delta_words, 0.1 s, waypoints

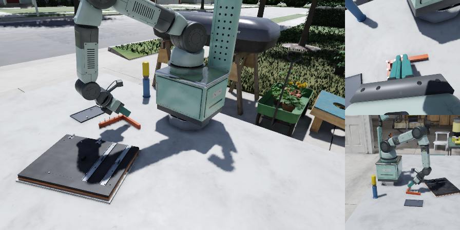R -194 471 863, 49 71 50, 71 0 -70, 6. Camera 527, 1 48 88, 100 -3 0

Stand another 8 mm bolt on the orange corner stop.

R down 18 tipaway 0 close 2
